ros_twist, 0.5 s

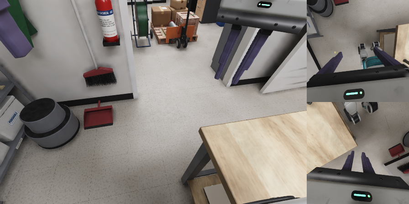R 389 -239 279, 0 0 -100, 61 79 0, 30. L 325 186 415, 0 0 -100, 1 -100 0, 128. Base. Camera 148 -12 486, 66 -11 -74, -16 -99 0

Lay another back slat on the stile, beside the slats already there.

right_twist: {linear: {x: -0.040, y: -0.059, z: 0.000}, angular: {x: 0.00, y: 0.00, z: -0.16}}
right_gripper: {position: 0.030}
left_twist: {linear: {x: 0.027, y: -0.053, z: 0.000}, angular: {x: 0.00, y: 0.00, z: -0.17}}
left_gripper: {position: 0.128}
cmd_vel: {linear: {x: -0.001, y: 0.000}, angular: {z: -0.312}}
